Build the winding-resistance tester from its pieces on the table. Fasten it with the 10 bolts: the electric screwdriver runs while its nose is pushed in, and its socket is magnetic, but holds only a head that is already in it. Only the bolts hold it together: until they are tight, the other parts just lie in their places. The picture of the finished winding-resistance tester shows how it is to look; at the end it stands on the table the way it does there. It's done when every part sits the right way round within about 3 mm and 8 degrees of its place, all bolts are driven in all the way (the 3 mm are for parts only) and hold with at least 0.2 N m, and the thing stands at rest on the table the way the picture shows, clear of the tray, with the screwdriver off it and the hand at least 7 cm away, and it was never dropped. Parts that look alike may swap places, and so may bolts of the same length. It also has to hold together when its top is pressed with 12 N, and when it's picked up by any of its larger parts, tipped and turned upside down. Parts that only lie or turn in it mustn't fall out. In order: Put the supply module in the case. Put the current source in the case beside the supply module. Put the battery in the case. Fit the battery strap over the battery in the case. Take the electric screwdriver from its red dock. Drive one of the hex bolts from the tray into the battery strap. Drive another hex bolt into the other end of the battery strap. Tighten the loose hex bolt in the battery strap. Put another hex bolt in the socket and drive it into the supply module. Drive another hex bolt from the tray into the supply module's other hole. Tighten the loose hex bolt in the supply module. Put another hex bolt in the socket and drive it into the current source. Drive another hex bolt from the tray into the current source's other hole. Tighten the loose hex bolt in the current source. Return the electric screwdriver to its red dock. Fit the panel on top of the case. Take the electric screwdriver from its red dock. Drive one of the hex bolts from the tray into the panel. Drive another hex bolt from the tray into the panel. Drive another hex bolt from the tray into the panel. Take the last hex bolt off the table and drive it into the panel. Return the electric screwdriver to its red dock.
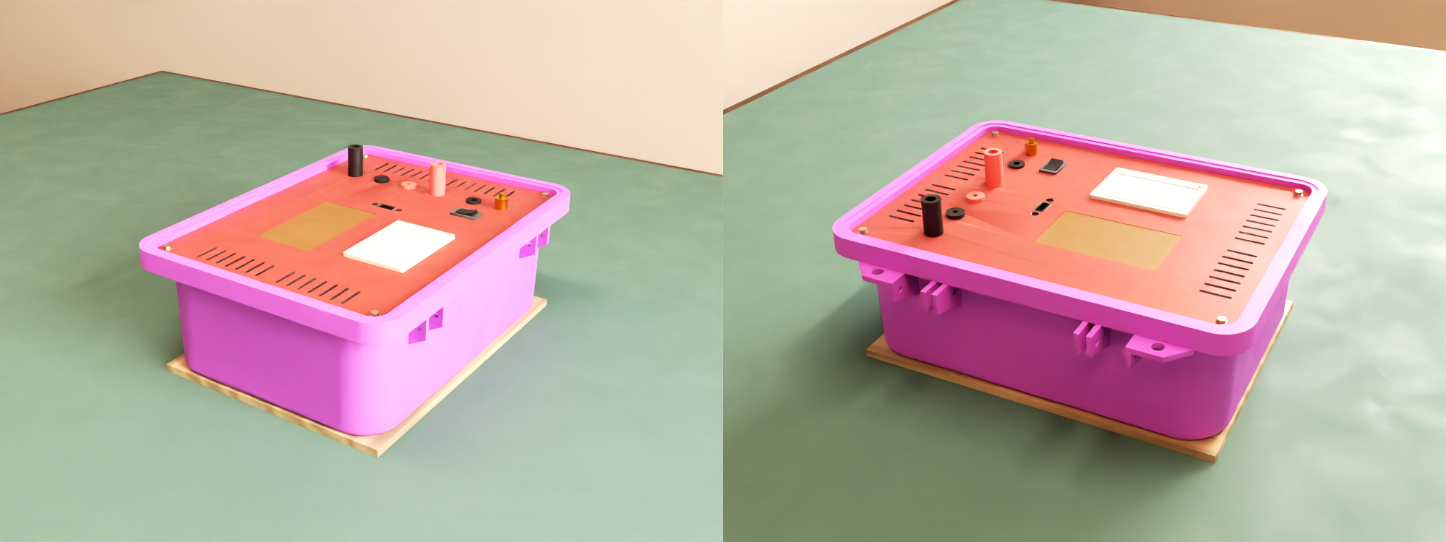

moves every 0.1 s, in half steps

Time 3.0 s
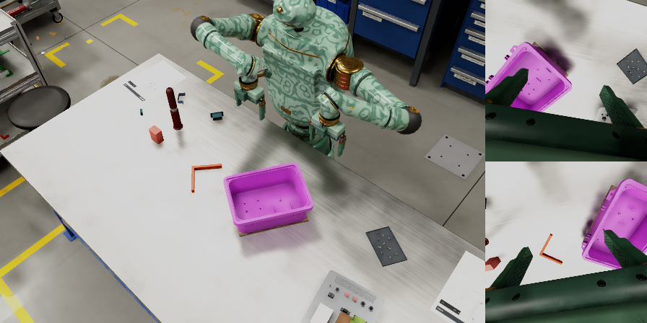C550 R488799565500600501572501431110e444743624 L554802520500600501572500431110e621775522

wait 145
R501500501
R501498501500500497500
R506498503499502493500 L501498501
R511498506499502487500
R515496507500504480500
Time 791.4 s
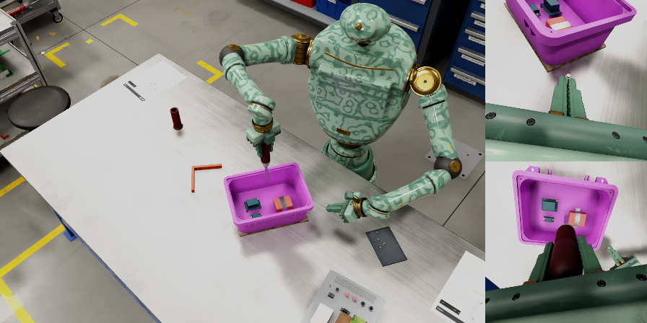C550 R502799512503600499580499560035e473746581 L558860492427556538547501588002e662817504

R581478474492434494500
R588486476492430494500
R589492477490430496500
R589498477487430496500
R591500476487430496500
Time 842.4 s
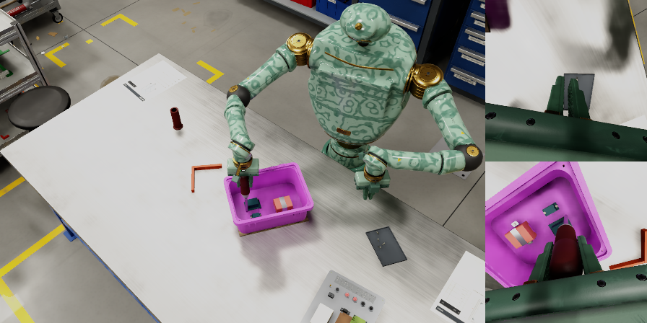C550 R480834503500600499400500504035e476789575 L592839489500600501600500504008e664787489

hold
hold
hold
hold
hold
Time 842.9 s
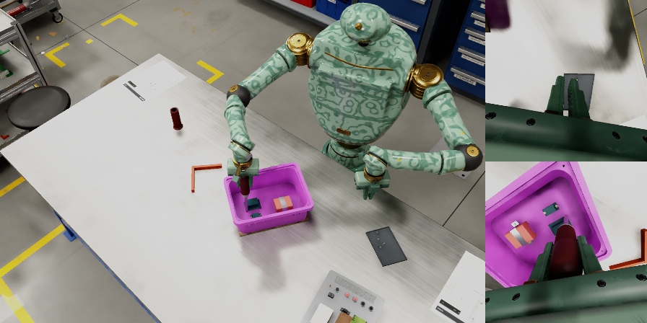C550 R480834503500600499400500504035e476789575 L592839489500600501600500504008e664787489

hold
hold
hold
hold
R500502500
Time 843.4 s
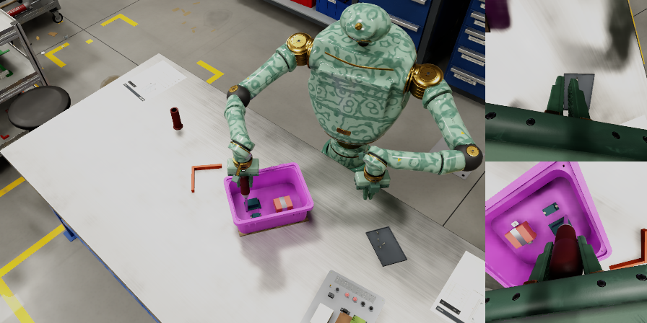C550 R480834503500600499400500504035e476789575 L592839489500600501600500504008e664787489

R501498501
R501490501
R499482501499502499500
R499470501500510497500
R501460501500522500500
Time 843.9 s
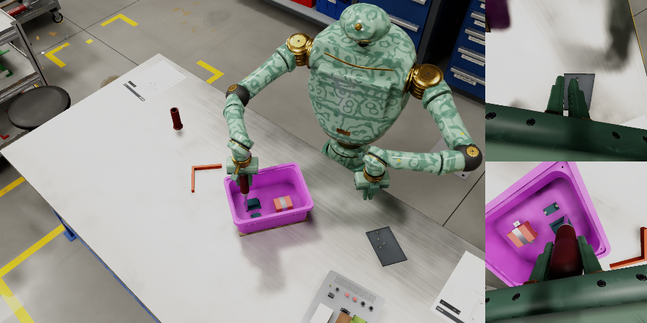C550 R479832503501600499400501506035e476787575 L591839489500600501600500504008e664787489

R501458501501538501500
R500456503500552500500
R503458506500562500500
R506460509500568500500
R508460509500570500500
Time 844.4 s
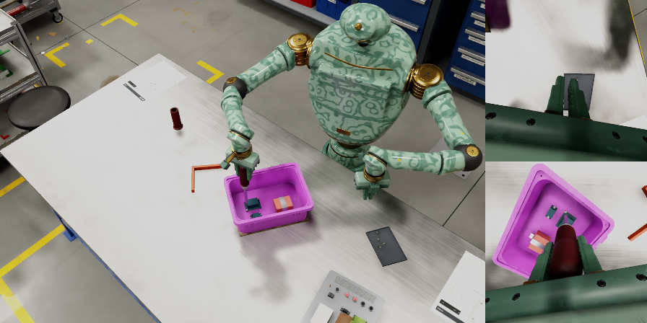C550 R480821504500600499416501555035e474778576 L591839489500600501600500504008e664787489

R510462510500572500500
R511464514501572499500
R514466517501570499500
R515470519500570500500
R518476522501572501500
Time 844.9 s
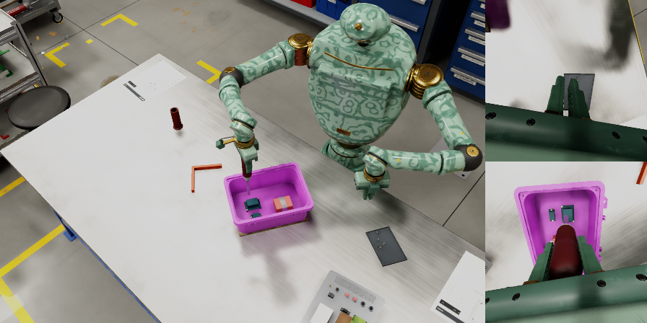C550 R483812508500600499468501595035e471768579 L591839489500600501600500504008e664787489

R524482524501572499500
R522490526501572499500
R522500526500572500500
R519510523500570500500
R517518520501570499500
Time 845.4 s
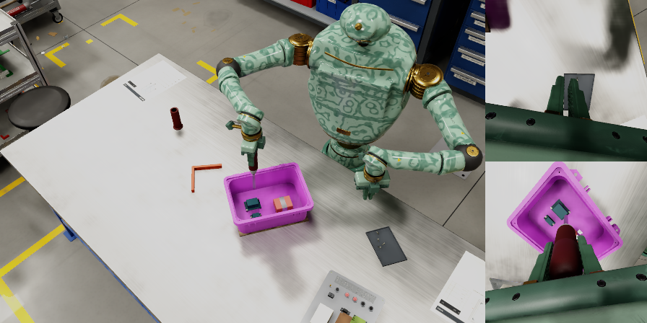C550 R489811514499600499535501594035e468762584 L592839489500600501600500504008e664787489

R512524519501572499500
R510528513500572500500
R508532509500570500500
R506536506500566500500
R503536503500558500500
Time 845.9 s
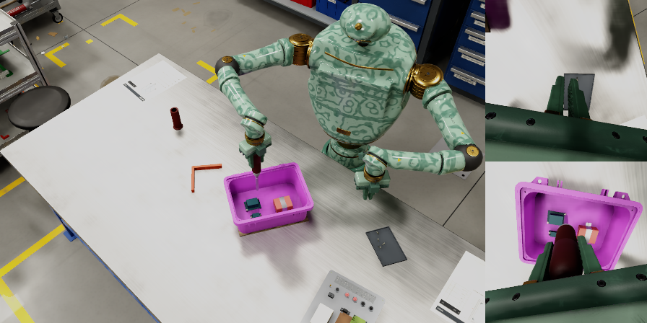C550 R492821517499600500585501552035e468762586 L592839489500600501600500504008e664787489

R500536503501544499500
R500532503500530500500
R501524501500516500500
R501516501
R501506501
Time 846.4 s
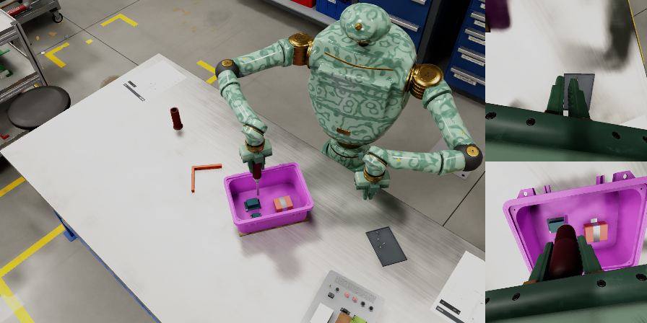C550 R492829518500600501596500530035e468765585 L592839489500600501600500504008e664787489

hold
hold
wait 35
R501498501
R500500497
R500504494
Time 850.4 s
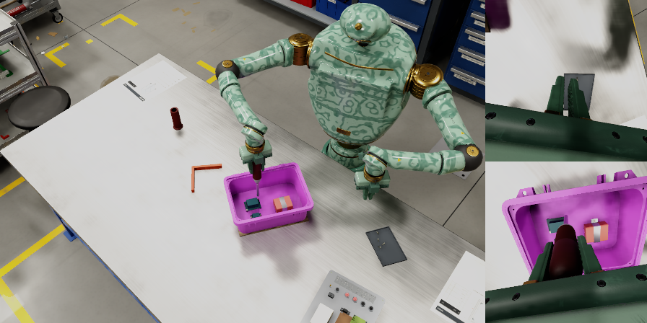C550 R492830517500600501595500530035e468766585 L592839489500600501600500504008e664787489

R500506494
R500506494
R500504494
R500504497
R500502500
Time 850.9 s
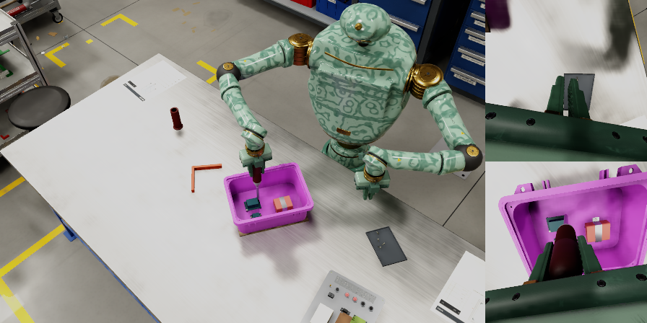C550 R492832516500600501595500530035e468767583 L592839489500600501600500504008e664787489

R501500501
hold
R503500500
hold
R501500501
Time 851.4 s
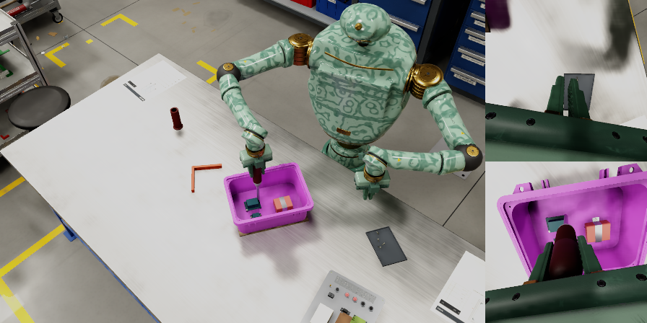C550 R492833515500600501595500530035e469768583 L592839489500600501600500504008e664787489

R501496501
hold
hold
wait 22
R499498501
R497500500
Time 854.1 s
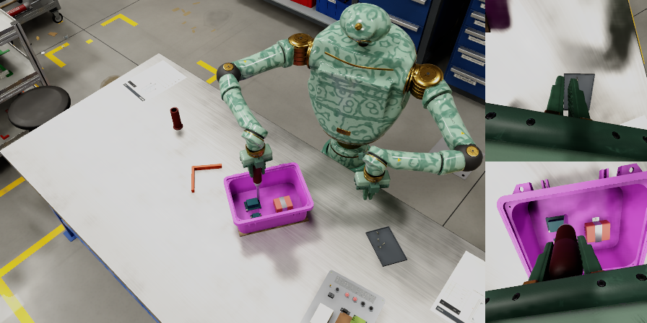C550 R492833515500600501595500530035e469768583 L592839489500600501600500504008e664787489

R500500500
R503500500
R504500501
R504500504
R503500506
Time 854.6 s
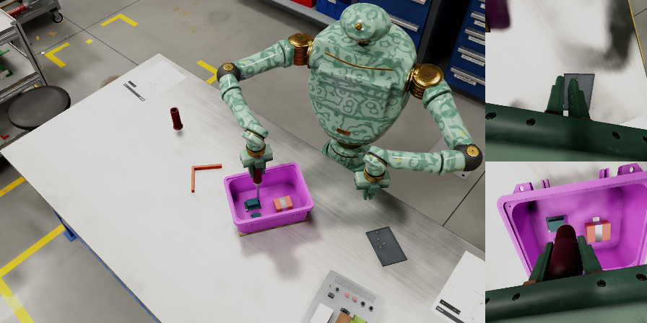C550 R492833515499600500595501530035e469768583 L592839489500600501600500504008e664787489

R500500506
R497500503
R494500500
R497500497
R500500497
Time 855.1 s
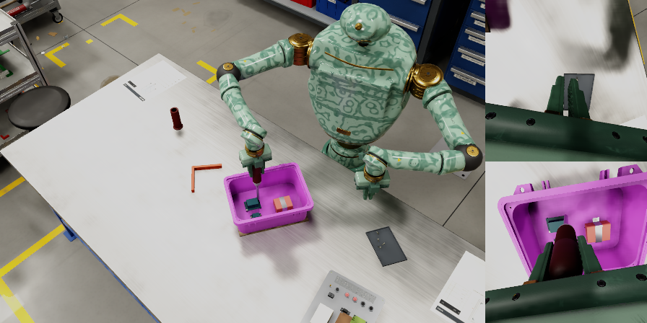C550 R491833516500600501595500530035e468768583 L592839489500600501600500504008e664787489

R501500499
R503500500
R501500501
R501504501
hold
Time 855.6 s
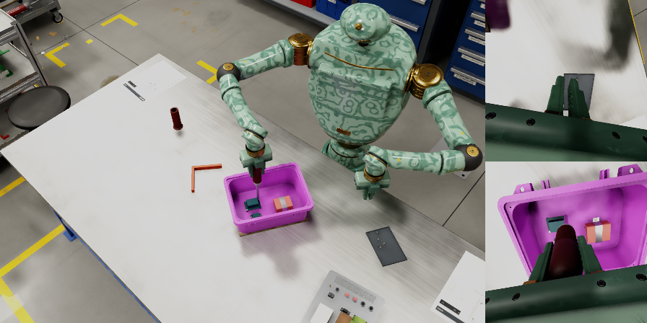C550 R492833516499600501595500530035e469768583 L592839489500600501600500504008e664787489

R500506500
R500506500
R499506501
R500506503
R501508501
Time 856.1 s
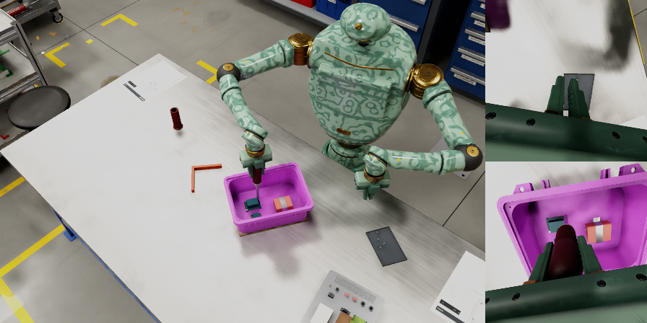C550 R492834516499600500595501530035e468768583 L592839489500600501600500504008e664787489

R501506501
R501504501
hold
hold
R501506501
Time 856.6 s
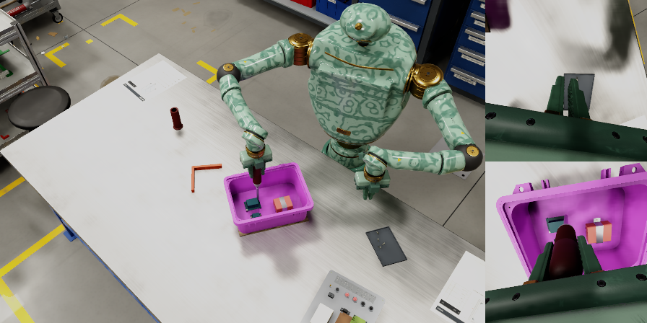C550 R492834516499600500595501530035e468768583 L592839489500600501600500504008e664787489

hold
hold
hold
R500506500
hold
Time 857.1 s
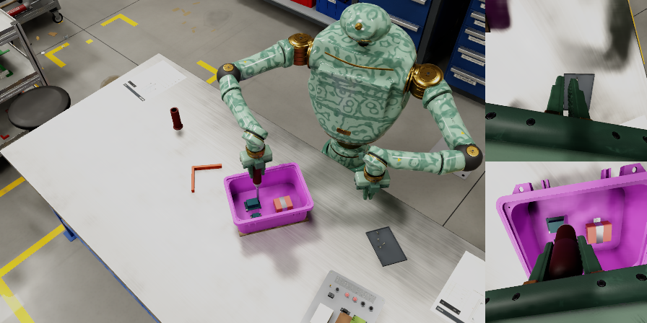C550 R492834516499600501595501530035e469768583 L592839489500600501600500504008e664787489

R501506501
R501506501
hold
hold
hold
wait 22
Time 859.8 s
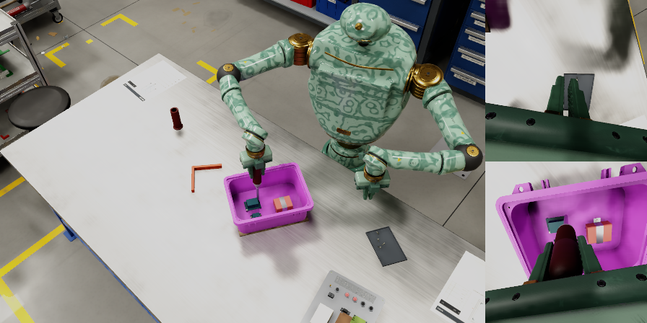C550 R492835516499600501595501530035e469769583 L592839489500600501600500504008e664787489

hold
hold
hold
hold
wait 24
R501502501
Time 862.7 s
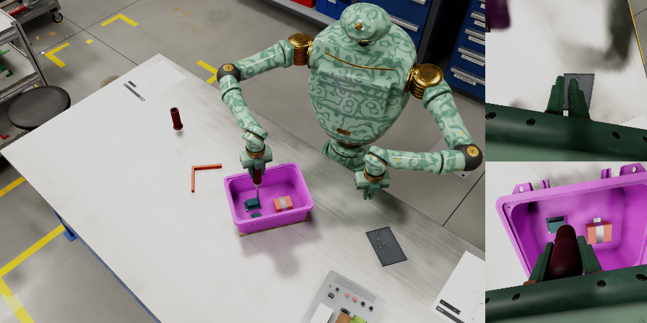C550 R492835516499600501595501530035e469769583 L592839489500600501600500504008e664787489

R501498501
R501490501
R501478501
R500462503
R500444503
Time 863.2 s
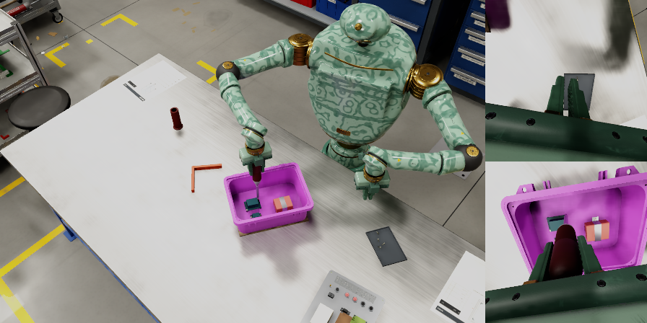C550 R492829516500600501595500530035e468766584 L591839489500600501600500504008e664787489

R503432500
R504426499
R503422500
R499420504500502500500
R493420510500508500500
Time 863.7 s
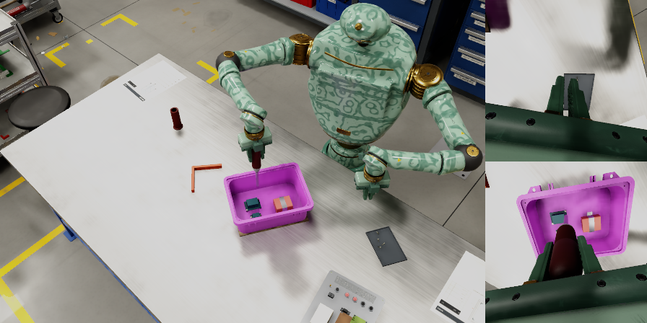C550 R492809516500600501596500529035e469756585 L592839489500600501600500504008e664787489

R484426521500514500500
R468432536500520500500
R457440550500526500500
R447452563500530500500
R444462568500530500500
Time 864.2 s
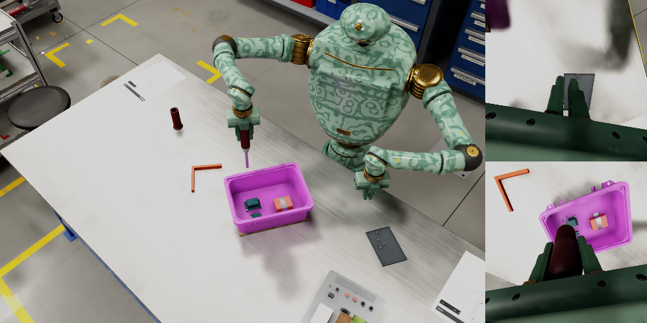C550 R481794528500600500600500507035e466747597 L592839489500600501600500504008e664787489

R441470571501530501500
R441476571501532501500
R441480574501532499500
R442482575501532499500
R441486577501532501500
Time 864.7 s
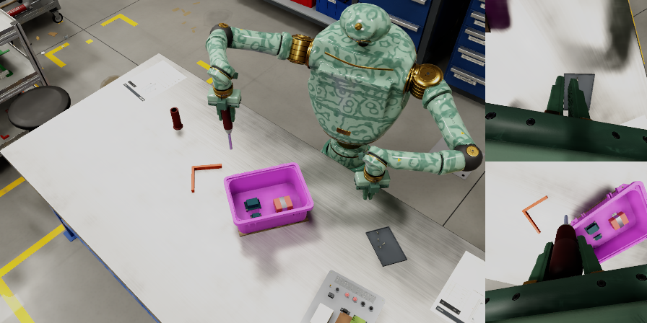C550 R465789548500600501597500478035e463747617 L591839489500600501600500504008e664787489

R441492577501530501500
R438492577500530500500
R436492578500532500500
R438492580501532501500
R436494578501532501500
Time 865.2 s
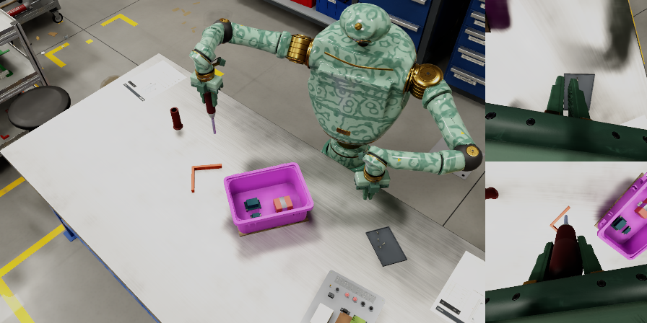C550 R448787568500600501587501451035e463754634 L591839489500600501600500504008e664787489

R438496577500530500500
R438498577500528500500
R437500575501524501500
R437502575501518501500
R438502574501512501500
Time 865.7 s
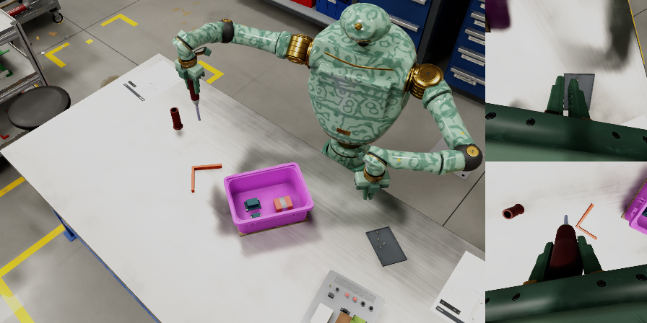C550 R433788587500600501576500434035e465761645 L591839489500600501600500504008e664787489

R438502574
R438506577
R438508577500502500500
R439510575
R441514574
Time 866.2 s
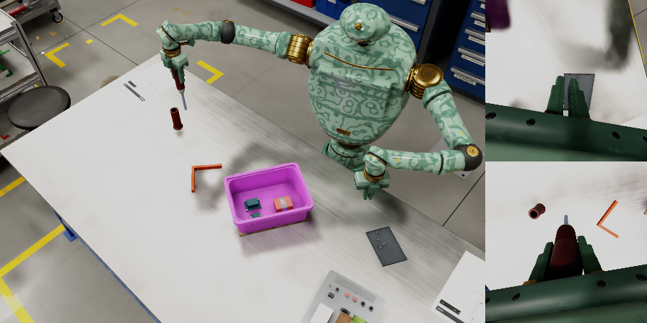C550 R414790608501600500574499432035e466765649 L591839489500600501600500504008e664787489

R439518573
R441524571
R447532568
R455538560
R465540545503500503500
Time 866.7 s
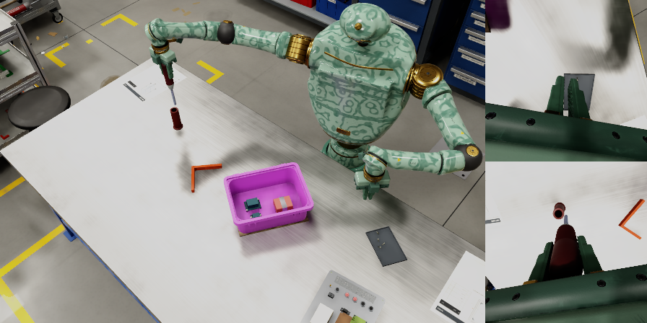C550 R400799626501600500573499432034e466765648 L591839489500600501600500504008e664787489

R475536532
R487528518
R494518508
hold
R501498501
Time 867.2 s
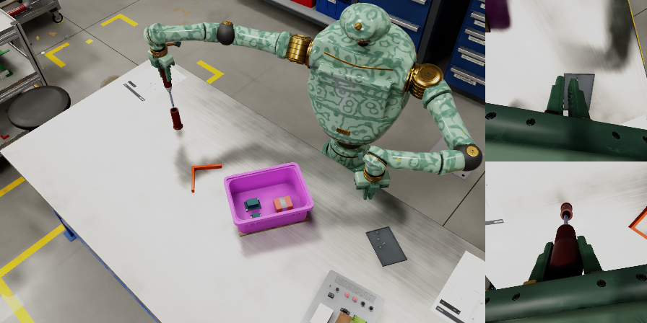C550 R398805629500600501574501432035e465765648 L591839489500600501600500504008e664787489

hold
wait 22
R503500500
R503504500
R503512500
R503522500
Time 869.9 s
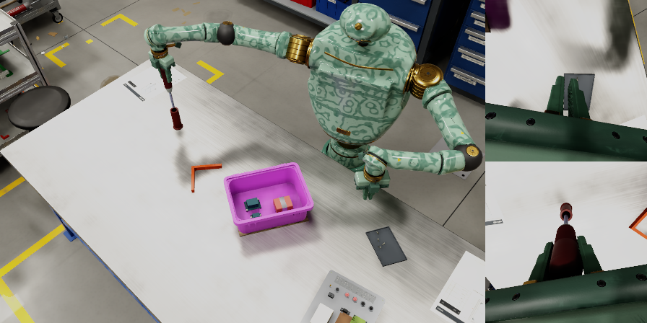C550 R398807629500600501573501432035e466766649 L591839489500600501600500504008e664787489

R501534501
R501544501
R500550500
R500554500
R501556501
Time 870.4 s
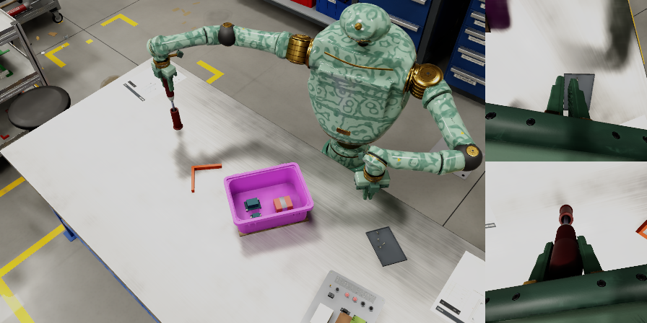C550 R398821629500600502573501432035e466769650 L591839489500600501600500504008e664787489

R501554501
R503546500
R503538500
R503528500
R500520500
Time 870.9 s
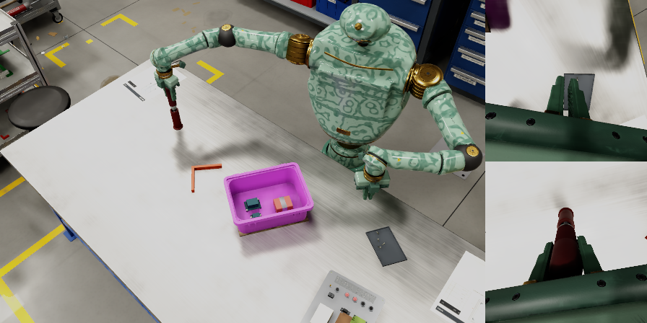C550 R398833629500600501573501432035e466770650 L591839489500600501600500504008e664787489

R501512501
R503506500
R503502500
R500500500
hold
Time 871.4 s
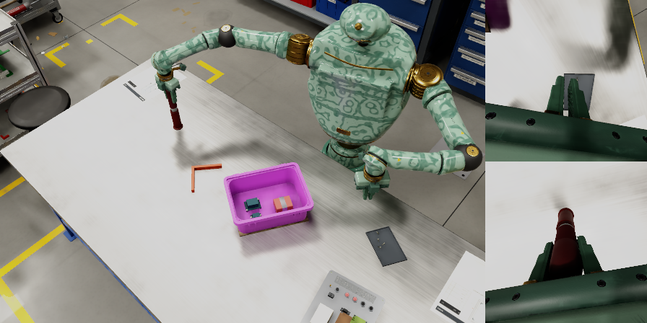C550 R398836629500600501574501432035e466770650 L591839489500600501600500504008e664787489

hold
hold
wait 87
R503500500500500500522
hold
R501498501
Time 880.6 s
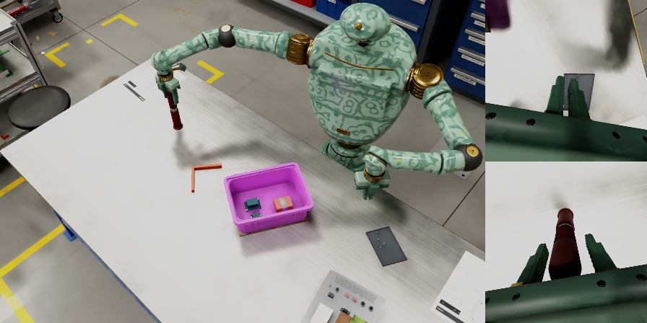C550 R398836628500600501574501432057e466770650 L592839489500600501600500504008e664787489

hold
R500494500
R500486500
R501470501
R503454500
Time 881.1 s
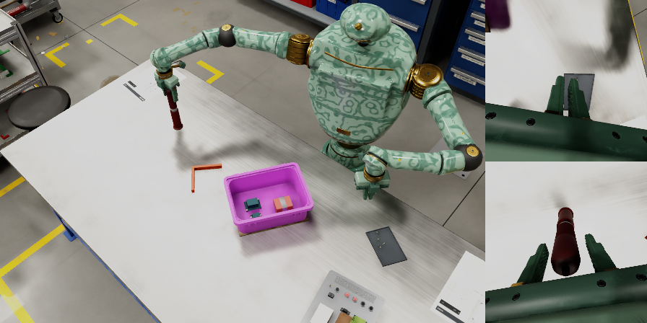C550 R398832629500600501573501432057e466770650 L592839489500600501600500504008e664787489

R501440499
R499428499
R497422494
R495422486
R491426470
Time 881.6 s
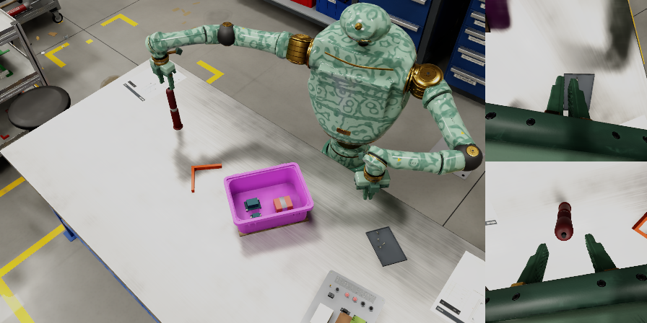C550 R397814627500600501573501432057e466767649 L592839489500600501600500504008e664787489

R489434452
R495448432
R506464419e491470456
R520484414
R534502414
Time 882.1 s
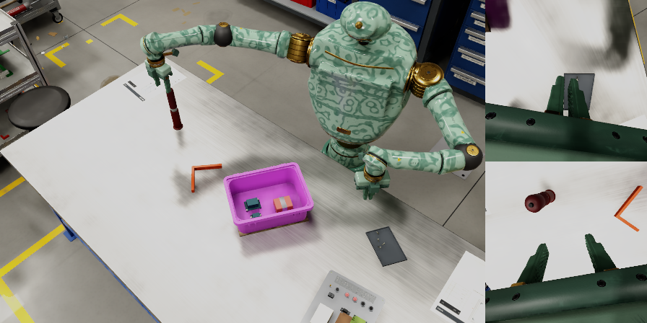C550 R399802606500600502573501432057e462760638 L592839489500600501600500504008e664786489

R547518419500498500500
R552528422499492499500
R556538429499486499500
R559544434499480499500
R562546437499474499500
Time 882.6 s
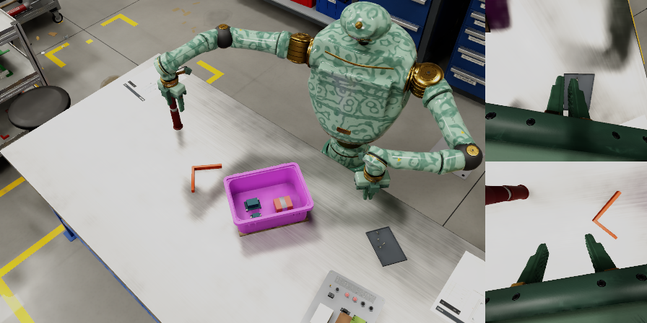C550 R412810588500600502580502439057e462763638 L592839489500600501600500504008e664786489

R562546440499468499500
R565548443499466499500
R567548446497464500500
R572548447497464500500e497500491
R574548450499466499500
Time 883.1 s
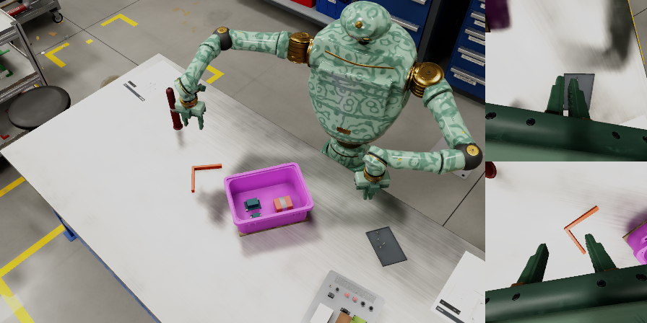C550 R431825571499600502595501470057e462764637 L592839489500600501600500504008e664786489

R577548456499466499500
R581552460499464499500
R578546466499466499500
R570538474499472499500e497500483
R553528482499478499500 Le500506494
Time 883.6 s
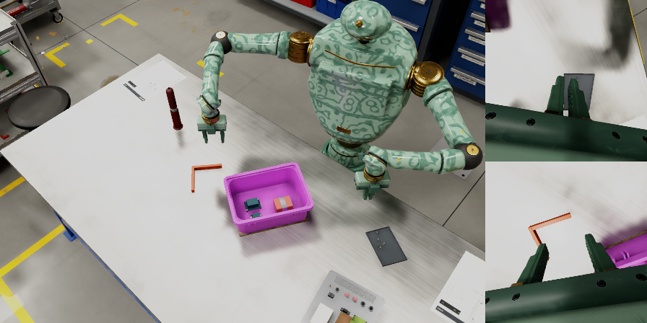C550 R451837562499600501600501499057e461765632 L592839489500600501600500504008e664786490

R536518491500486500500e497500491
R521512496500492500500
hold
hold
hold
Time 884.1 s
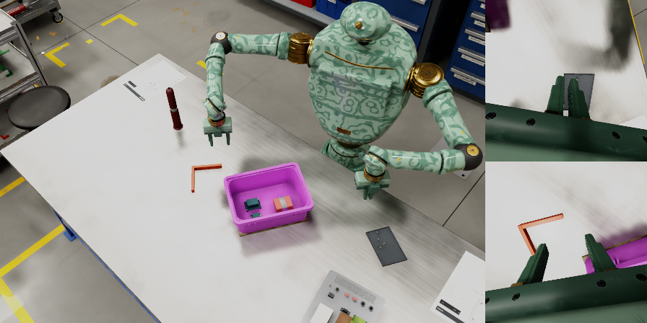C550 R455839561499600501600501504057e461766631 L592839489500600501600500504008e664786489

hold
hold
hold
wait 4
B500502496
B499506488
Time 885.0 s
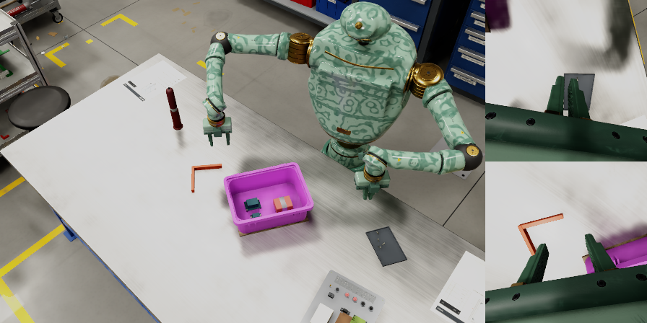C550 R455839562499600501600501504057e461766631 L591839489500600501600500503008e663787489

B499512476
B499518465
R503498500 B498524455
B498529446
B498533437
